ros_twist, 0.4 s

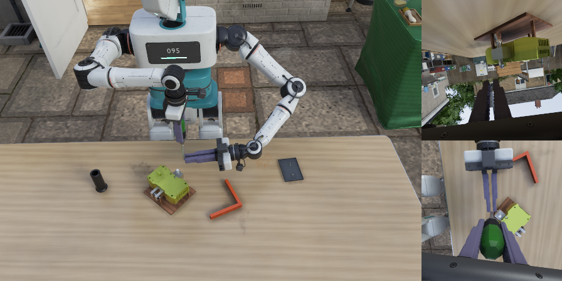R 432 29 260, -1 0 -100, 99 -17 0, 32. L 431 44 123, 3 -99 -13, 100 3 0, 8. Base. Camera 1278 155 1173, -67 -2 -75, 1 100 -3

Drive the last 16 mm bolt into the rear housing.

right_twist: {linear: {x: 0.031, y: -0.038, z: 0.000}, angular: {x: 0.00, y: 0.00, z: 0.00}}
right_gripper: {position: 0.000}
left_twist: {linear: {x: -0.013, y: 0.136, z: -0.005}, angular: {x: 0.23, y: -0.23, z: -0.04}}
left_gripper: {position: 0.009}
cmd_vel: {linear: {x: 0.000, y: 0.000}, angular: {z: 0.000}}
